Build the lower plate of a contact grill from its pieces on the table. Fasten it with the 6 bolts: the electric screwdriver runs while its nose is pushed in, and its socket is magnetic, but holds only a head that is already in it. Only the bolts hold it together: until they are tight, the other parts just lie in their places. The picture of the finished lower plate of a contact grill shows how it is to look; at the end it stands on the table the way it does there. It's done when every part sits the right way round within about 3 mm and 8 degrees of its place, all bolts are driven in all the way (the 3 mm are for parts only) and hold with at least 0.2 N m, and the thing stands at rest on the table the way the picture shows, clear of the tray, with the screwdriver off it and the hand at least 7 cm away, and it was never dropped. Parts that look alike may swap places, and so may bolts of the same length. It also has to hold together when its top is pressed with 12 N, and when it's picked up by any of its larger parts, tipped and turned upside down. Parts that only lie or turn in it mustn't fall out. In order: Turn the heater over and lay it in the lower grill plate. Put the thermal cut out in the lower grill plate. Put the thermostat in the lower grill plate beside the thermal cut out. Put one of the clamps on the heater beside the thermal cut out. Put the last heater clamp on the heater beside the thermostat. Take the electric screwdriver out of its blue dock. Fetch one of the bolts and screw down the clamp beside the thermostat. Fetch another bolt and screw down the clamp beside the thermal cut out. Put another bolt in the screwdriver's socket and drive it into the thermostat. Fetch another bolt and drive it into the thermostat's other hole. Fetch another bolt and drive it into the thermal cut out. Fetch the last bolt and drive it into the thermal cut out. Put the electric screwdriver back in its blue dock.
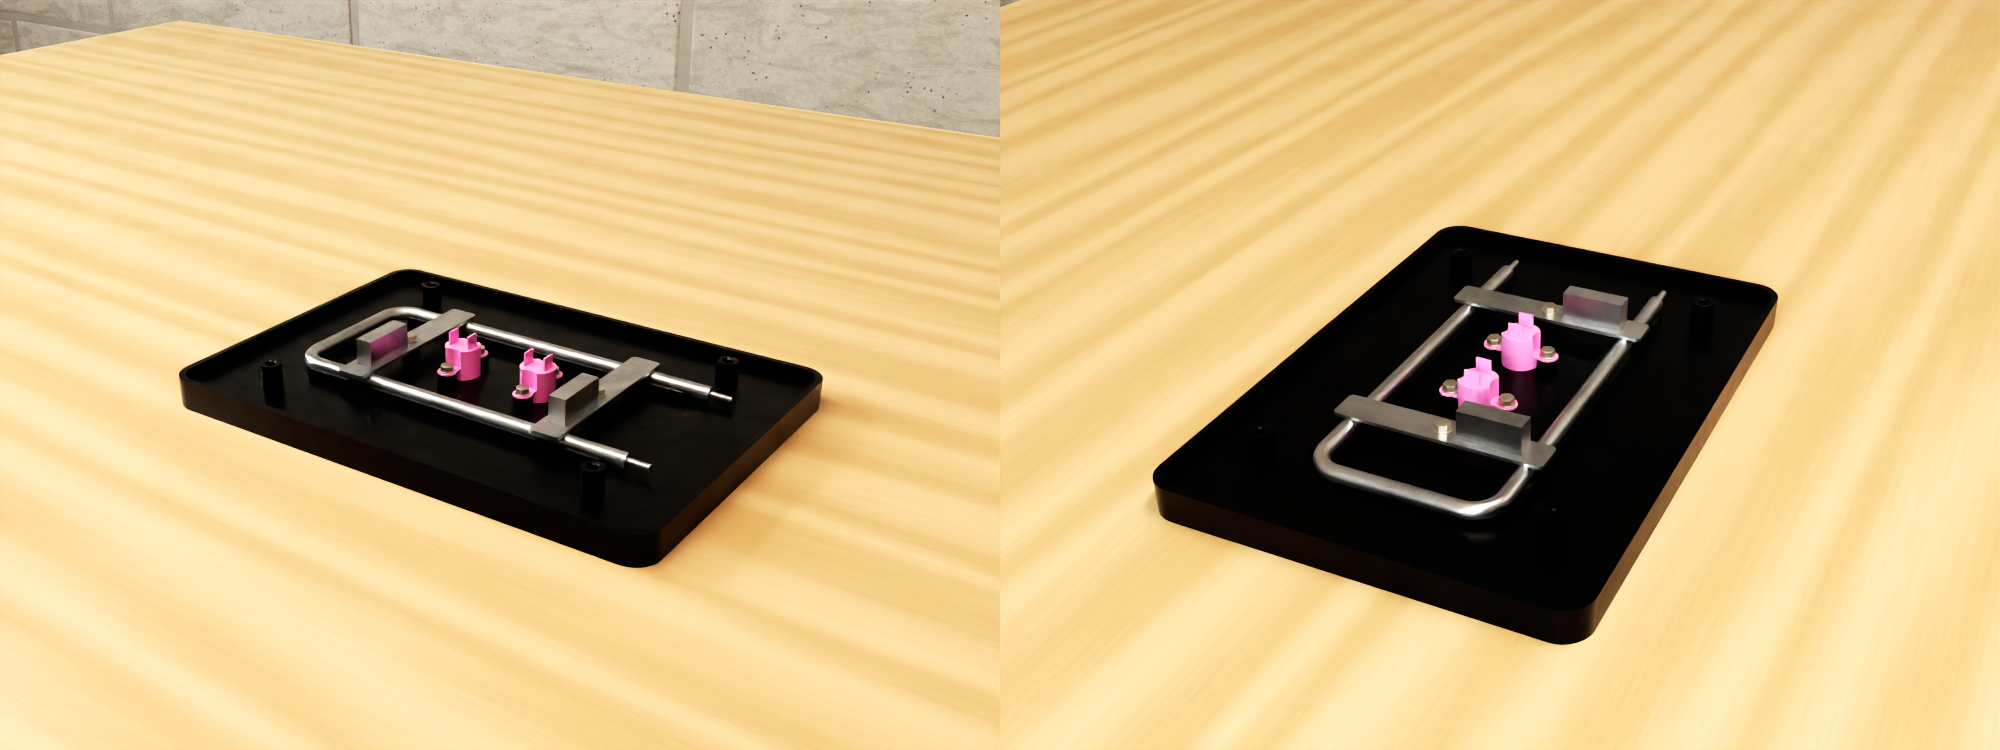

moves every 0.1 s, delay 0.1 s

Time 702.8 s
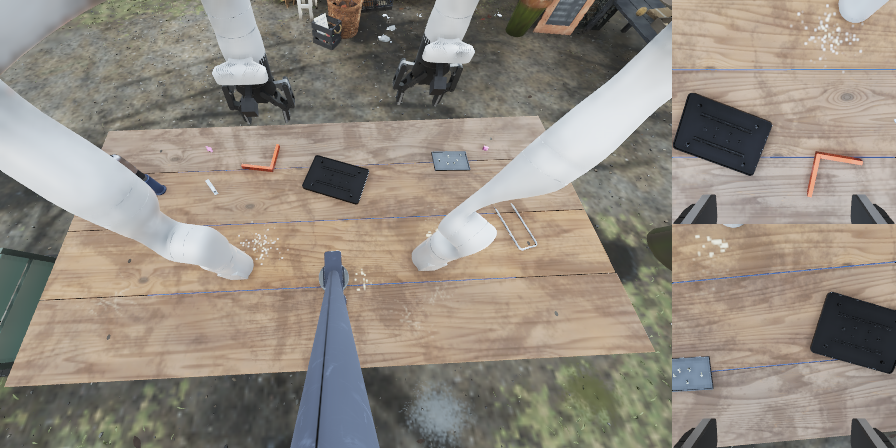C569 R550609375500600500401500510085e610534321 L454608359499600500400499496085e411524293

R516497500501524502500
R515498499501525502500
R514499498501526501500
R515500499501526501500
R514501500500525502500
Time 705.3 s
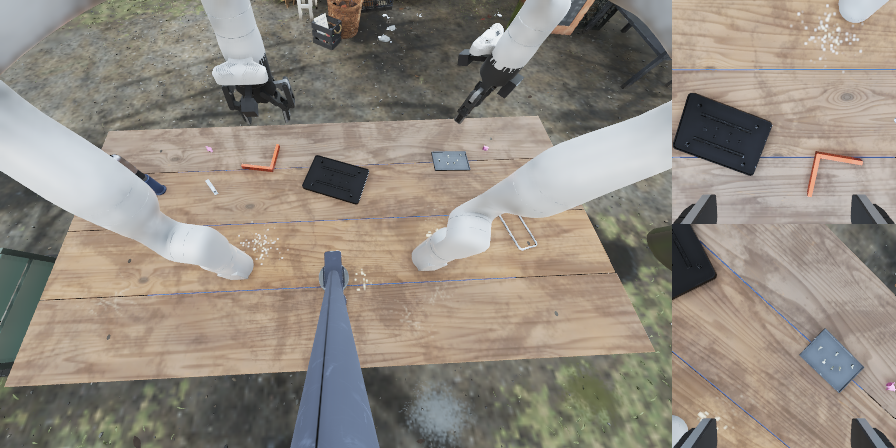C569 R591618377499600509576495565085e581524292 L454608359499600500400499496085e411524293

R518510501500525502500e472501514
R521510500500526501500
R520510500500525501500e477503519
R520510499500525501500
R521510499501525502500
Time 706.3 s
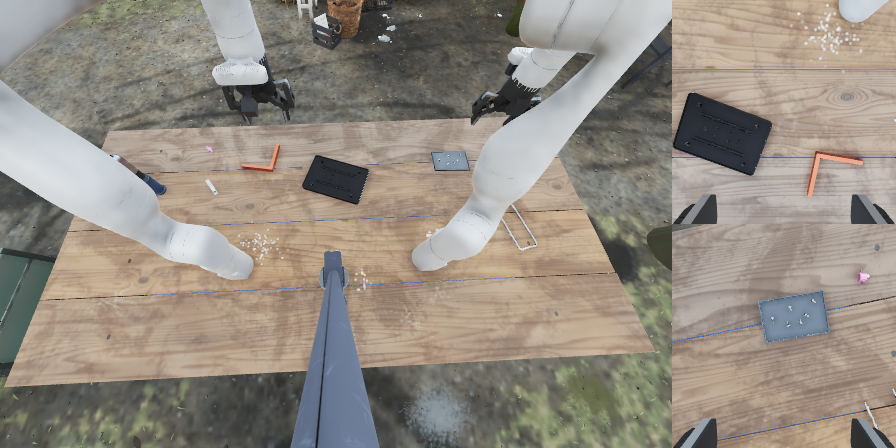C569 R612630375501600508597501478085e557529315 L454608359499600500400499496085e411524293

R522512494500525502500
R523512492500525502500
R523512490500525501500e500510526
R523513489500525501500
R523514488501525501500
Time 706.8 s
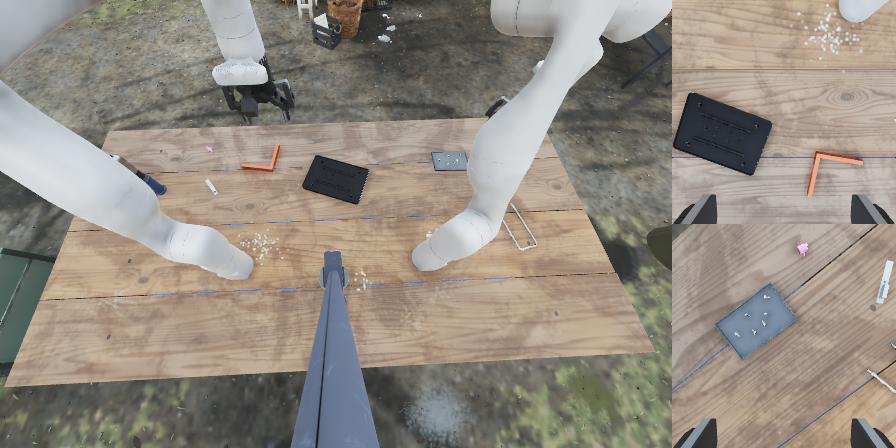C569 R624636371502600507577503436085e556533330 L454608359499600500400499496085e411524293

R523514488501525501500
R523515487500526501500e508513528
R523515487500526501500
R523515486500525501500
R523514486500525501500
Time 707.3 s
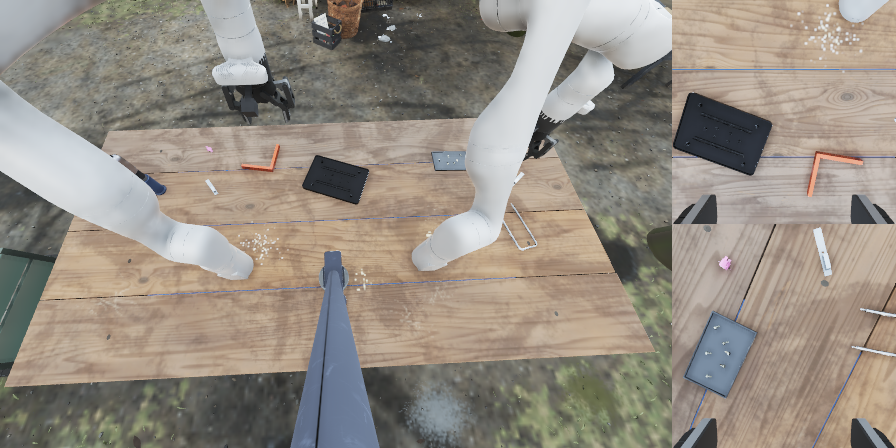C569 R636644364503600506539505408085e561539344 L454608359500600500400500496085e411524293

R523515484500525501500e518515526
R523515482500525501500
R523515480500525501500
R522514480500525501500
R521514479500525501500
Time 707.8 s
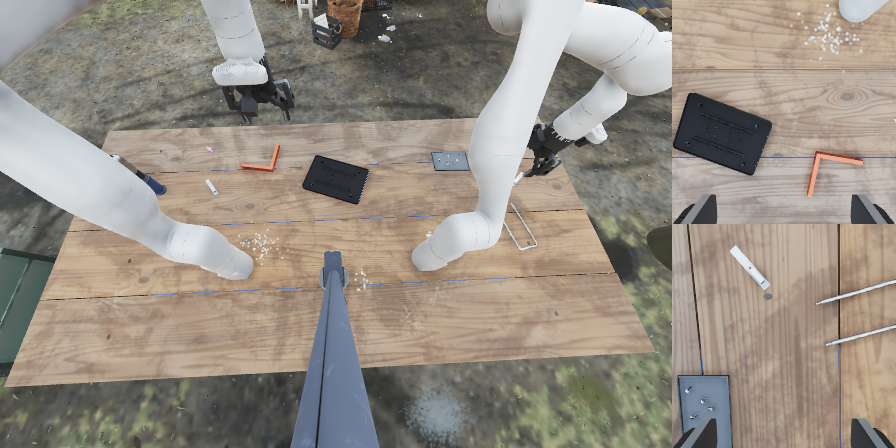C569 R648652355503600505493505400085e572547357 L454608359500600500400500496085e411524293

R520514478500525500500e524516518
R519516476500525500500
R519517475500525501500
R519517475500525501500
R517517476500525501500
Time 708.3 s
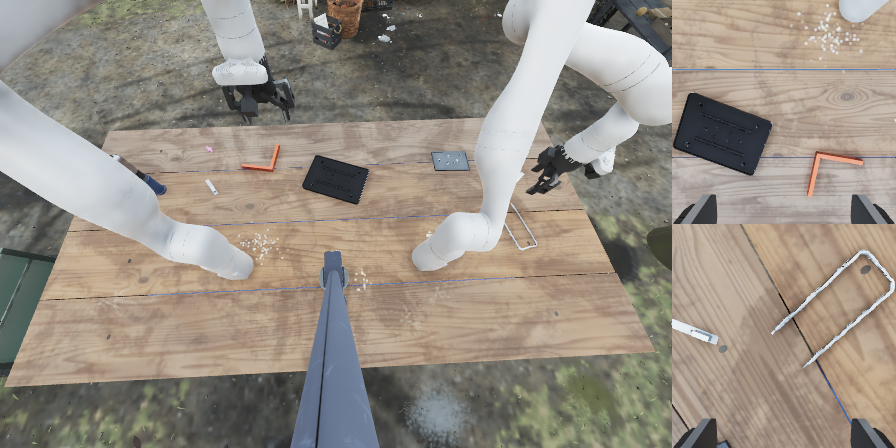C569 R658660343503600503449504414085e586555365 L454608359500600500400500496085e411524293

R515518474500525501500e531520511
R514521472500526500500
R513524471499525500500
R512527471499524501500
R510530472500523501500
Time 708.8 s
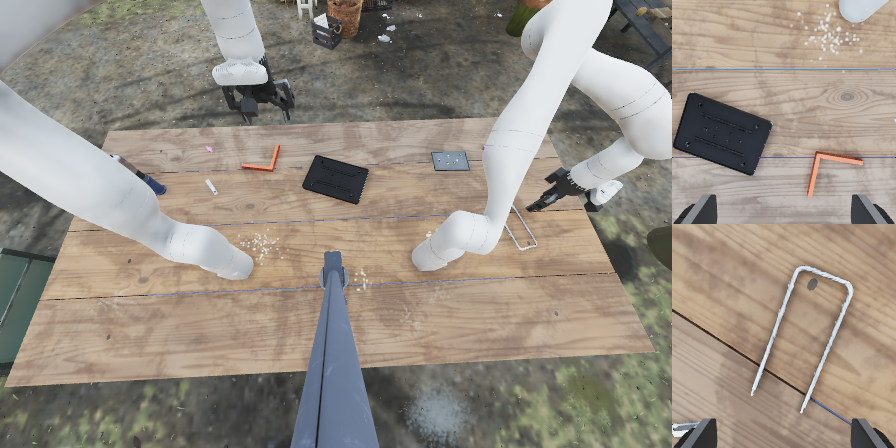C569 R666671330502600501416503447085e604565370 L454608359500600500400500496085e411524293

R507533475500519500500
R503533483499513500500e526525505
R500529490499507500500
R499522496
R500515499
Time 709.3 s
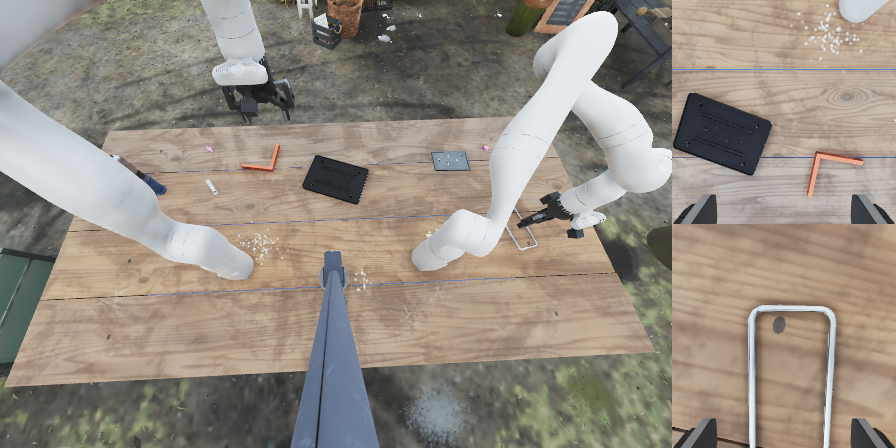C569 R669688319501600500404501474085e620577372 L454608359500600500400500496085e411524293

hold
hold
hold
hold
hold
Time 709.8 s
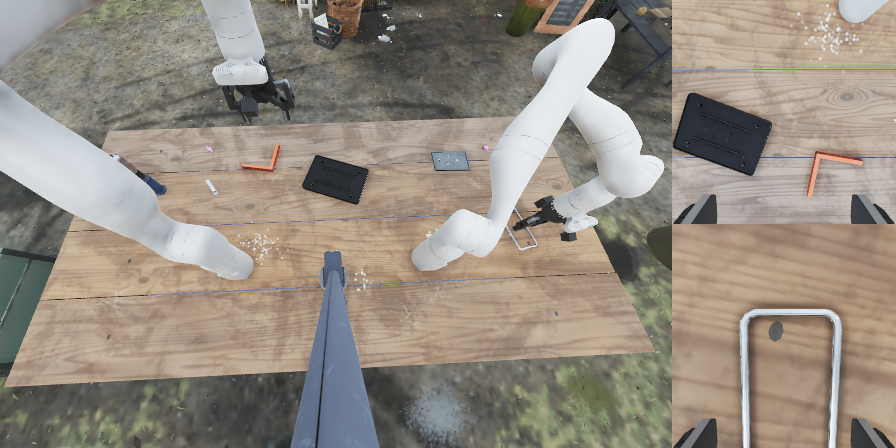C569 R669691318501600500403501474085e622580372 L454608359499600500400499496085e411524293

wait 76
R500501500
R499503500
R498505500
R498506500
R499506499
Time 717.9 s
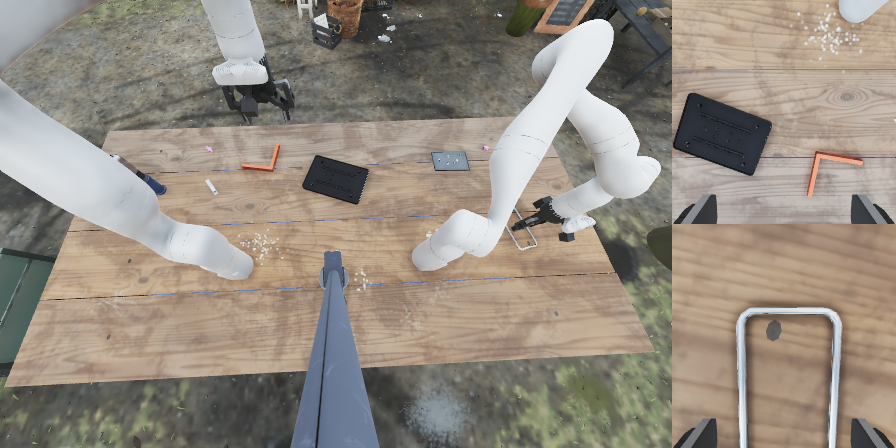C569 R668692319501600500403501474085e622580373 L454608359499600500400499496085e411524293

R498506499501501500500
R498505499
R499505499
R500505498
R500506498e502507503
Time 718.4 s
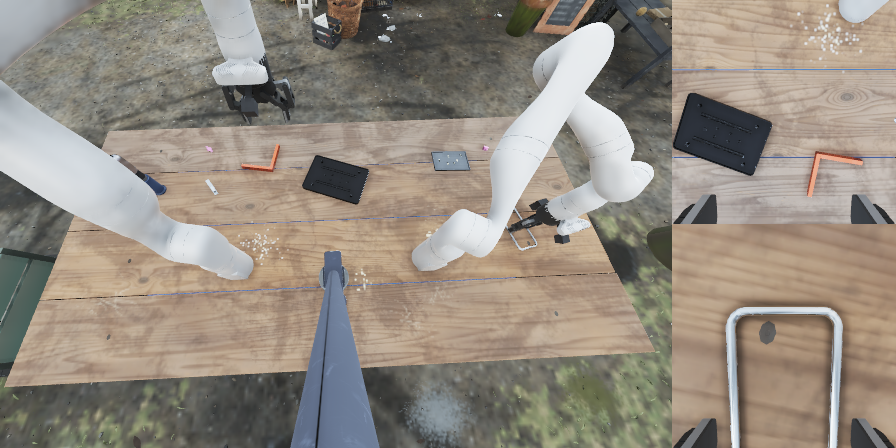C569 R668696318501600501403501475085e623581372 L454608359499600500400499496085e411524293

R499506500
R500506501
R501505501
R500504500
R499503500
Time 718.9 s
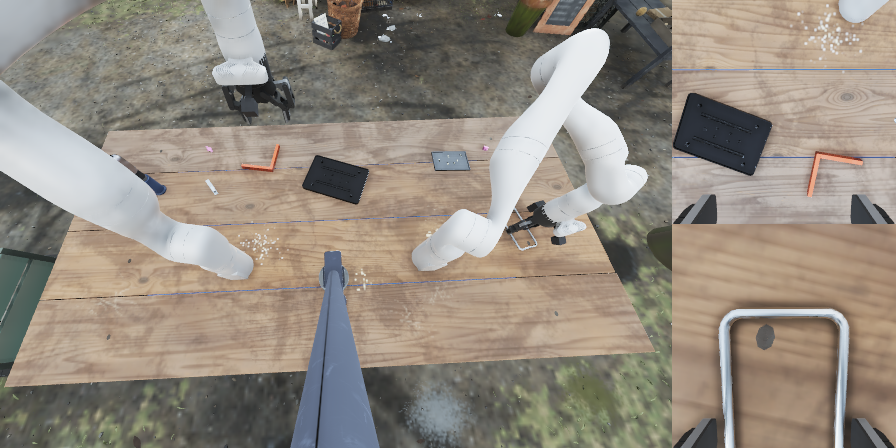C569 R668699318501600501403501475085e625584373 L454608359499600500400499496085e411524293

hold
R500501500
hold
R500500500500500500484
hold
hold
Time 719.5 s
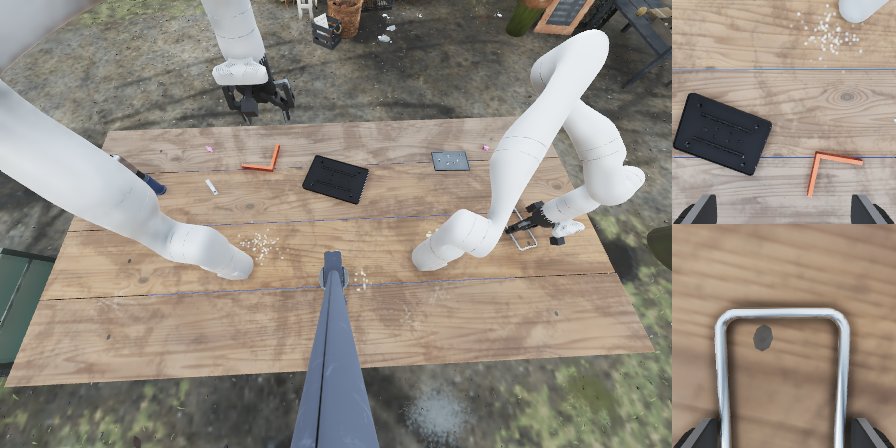C569 R668699318501600500403501475081e625585373 L454608359499600500400499496085e411524293

hold
hold
hold
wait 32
R499494500
R499485500500499500500
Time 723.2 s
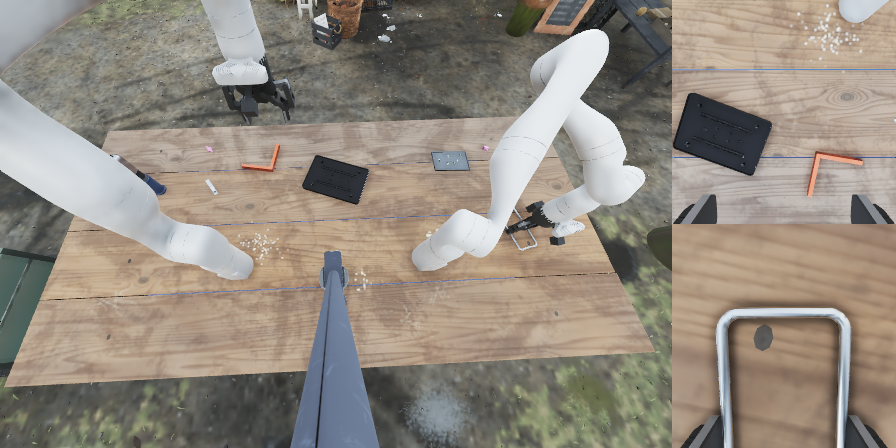C569 R668699318501600500403501475078e625585373 L454608359499600500400499496085e411524293

R498472503500497500500
R495462504500494500500e477474496
R486458506499487500500
R475461507499481501500
R469469509499477501500
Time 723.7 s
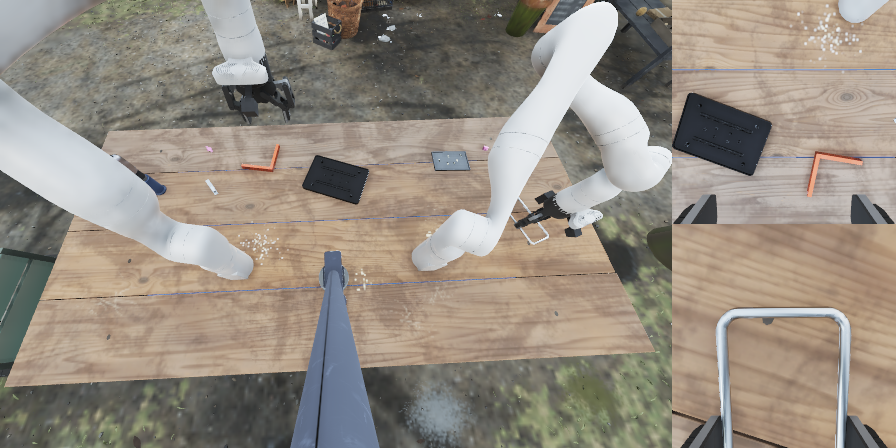C569 R663682320502600501408502461078e615573371 L454608359499600500400499496085e411524293

R468476509500475500500
R466482510500474500500e456474490
R466485511499474501500
R464490512499475501500
R464495512499475500500
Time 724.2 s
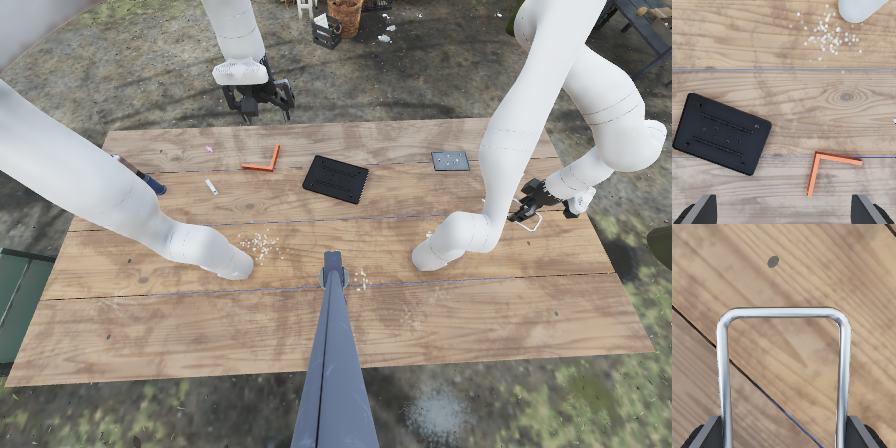C569 R646671325501600501435502424078e591557366 L454608359499600499400499496085e411524293

R463498512500475500500
R463498513499475500500
R463499513499475500500e457488482
R463500513499475500500
R463501512500475501500
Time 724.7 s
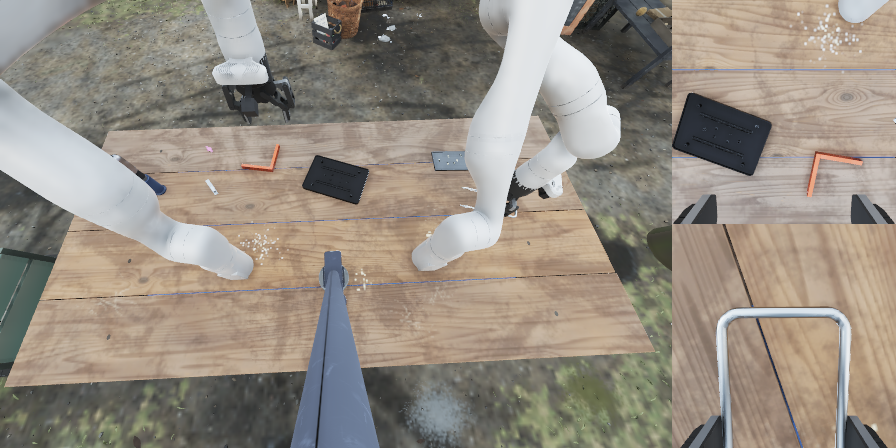C569 R627670331501600500475501403078e568547357 L454608359499600499400499496085e411524293

R462501511500475500500e462491475
R462501512500475500500
R462501513500475500500
R463500513500475500500
R462499512500475501500e466497469
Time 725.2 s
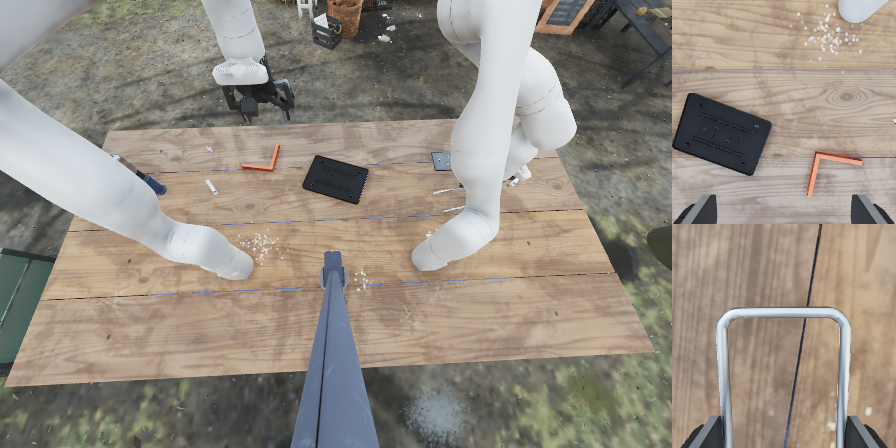C569 R607671338501600501521501402078e547542343 L454608359499600499400499496085e411524293

R462499511500475501500
R462500511500474501500
R462500511500475500500
R462501511500475500500
R463501512500475500500e480501471
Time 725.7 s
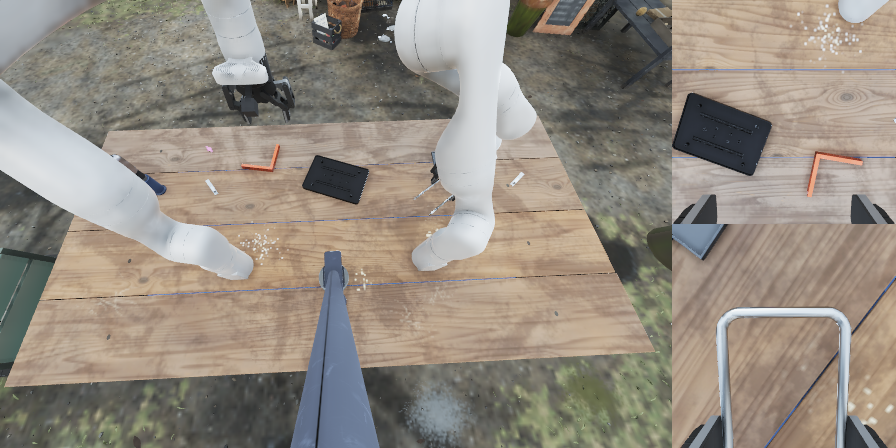C569 R587671344501600500563500422078e530541326 L454608359499600499400499496085e411524293

R463500513500475501500
R463500513500475501500
R463500513501475501500e490500477
R464501513501475501500
R465501513500475501500
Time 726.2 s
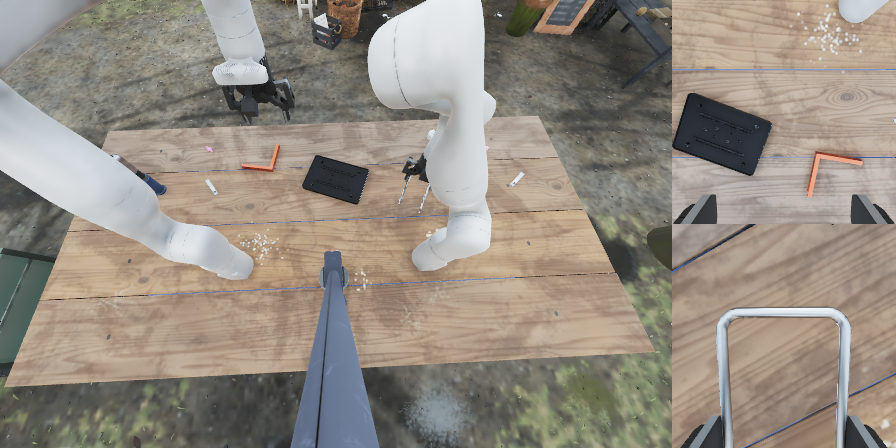C569 R568671351500600501591500459078e521542312 L454608359499600500400499496085e411524293

R464502512500475501500
R464502511500474500500
R464502510501475500500e495502488
R463501510500475501500
R462501511500475501500
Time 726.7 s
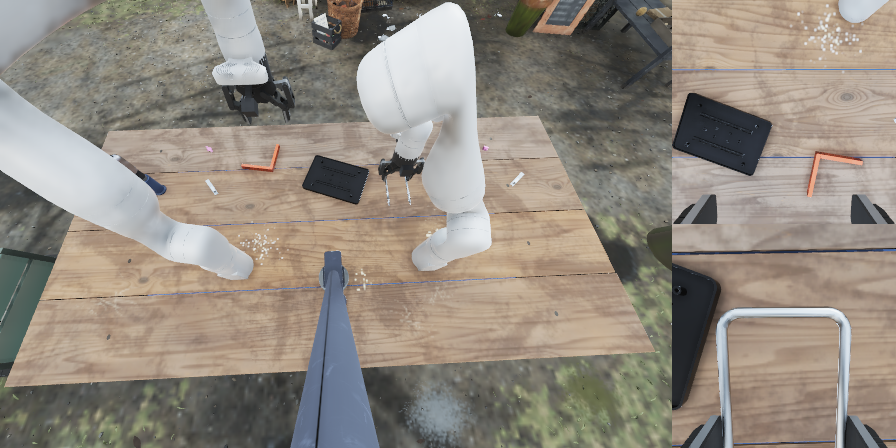C569 R549672357500600500600500505078e518543305 L454608359499600500400499496085e411524293

R462500512500475501500e495503495
R463500512500475501500
R463500513500475501500
R464501513500475501500
R463501513500475501500e493506502
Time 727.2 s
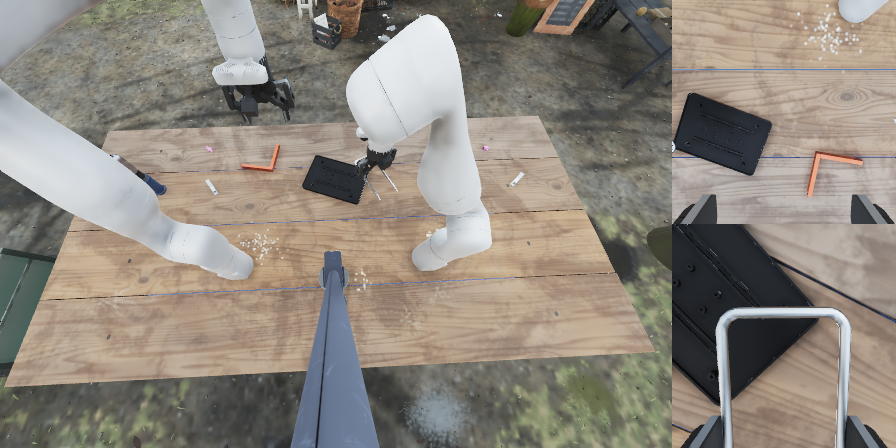C569 R529673364500600500587500549078e515545303 L454608359499600500400499496085e411524293

R463501512501475500500
R462503512500475500500
R461507513500475501500
R460513514500476501500e485515513
R461521512500479501500
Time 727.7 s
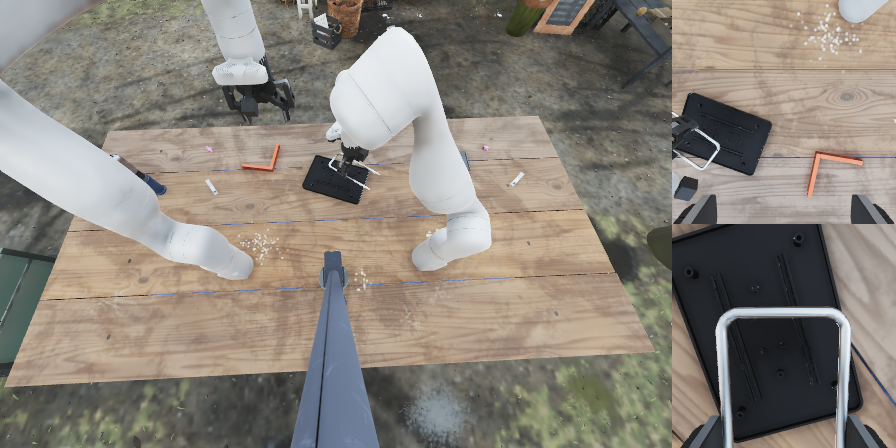C569 R509675371500600500555500583078e510549306 L454608359499600500400499496085e411524293

R465529510500483501500
R476531508501488501500
R487529505501494501500
R495523503
R499516501500500501500e493510505
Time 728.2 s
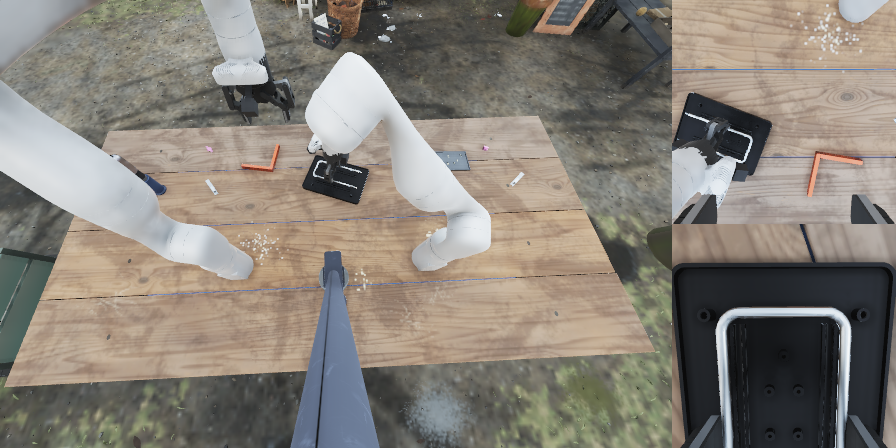C569 R495690375500600500534500594078e501560314 L454608359499600500400499496085e411524293

R501508501
R501503500500500500500
hold
hold
hold
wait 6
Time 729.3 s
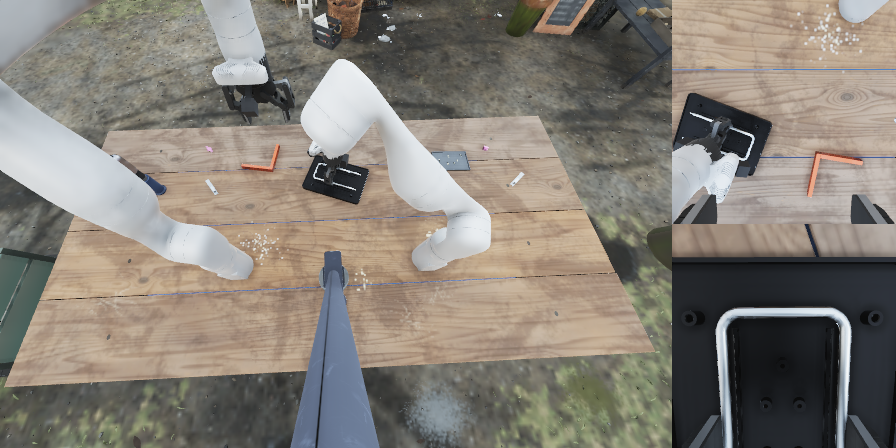C569 R495693375499600500534501594078e499563315 L454608359499600500400499496085e411524293

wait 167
R501500500500500499500
R501501499499500498500
R500503499498500496500
R500504500498500496500
R500504500499500497500
R501504500
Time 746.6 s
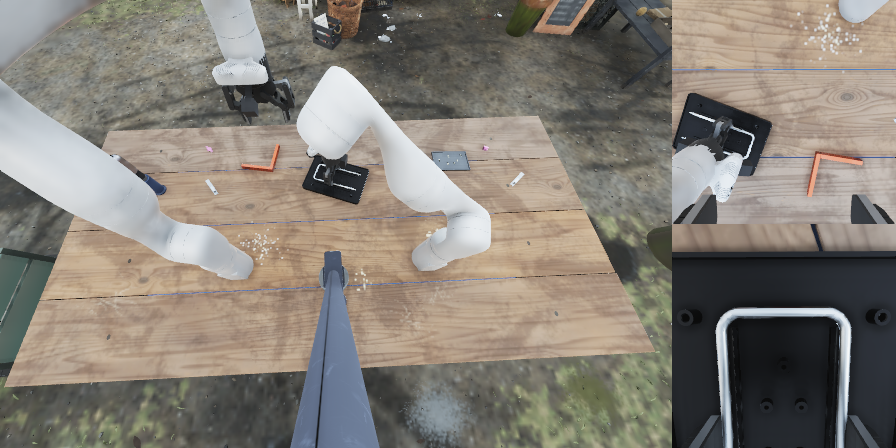C569 R495694375504600497534501594078e496565315 L454608359499600500400499496085e411524293

R499503499500500499500
R500503499
R500503500
hold
hold
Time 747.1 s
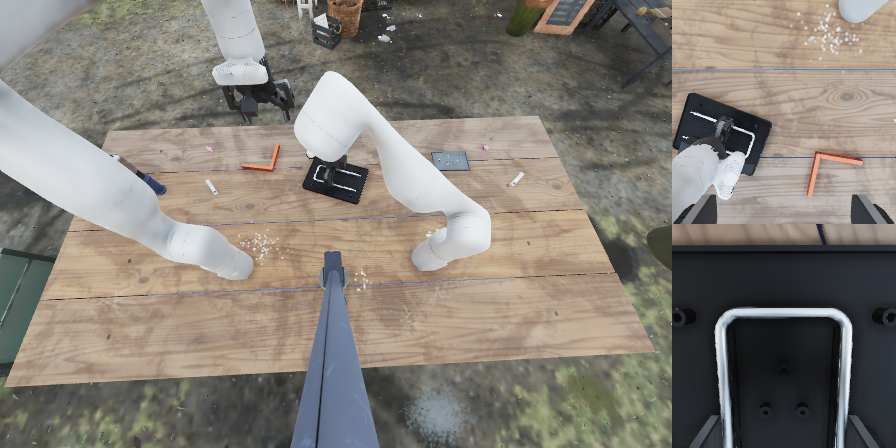C569 R495696375505600497534501594078e495567316 L454608359499600500400499496085e411524293

hold
hold
hold
Re528477526
hold
hold
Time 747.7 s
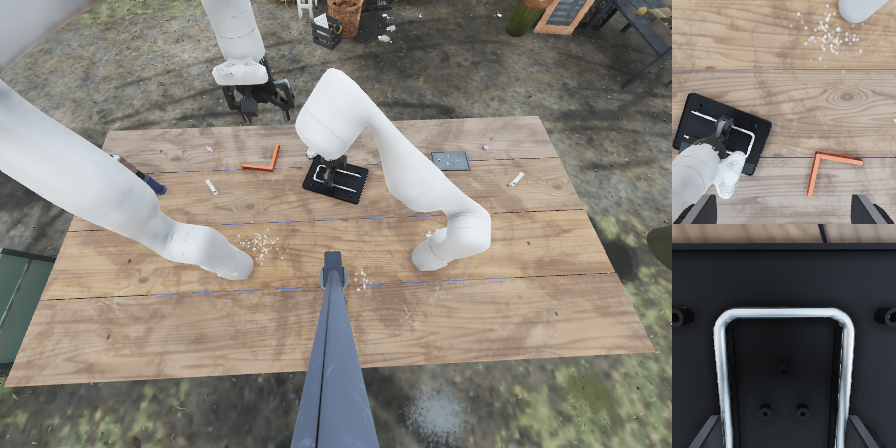C569 R495696375506600497535501594078e498564318 L454608359499600500400499496085e411524293

hold
hold
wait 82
R500499500 L500500501
R500494499500501501500 L499503505500498499500
R500487499500502502500 L498507511500496499500
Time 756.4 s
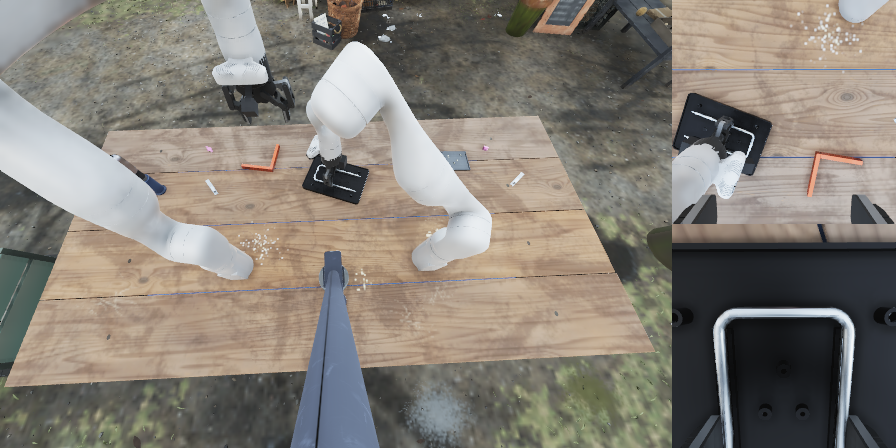C569 R495696375506600497534501594078e502561322 L454608359499600500400499496085e411524293

R499480500499507505500 L497509513500490497500
R498477501499513509500 L497508512500484494500
R498478503498517512500 L498507511499479492500
R497480502497519514500 L498506510498477491500
R497481503496520514500e527482508 L498506509498476490500
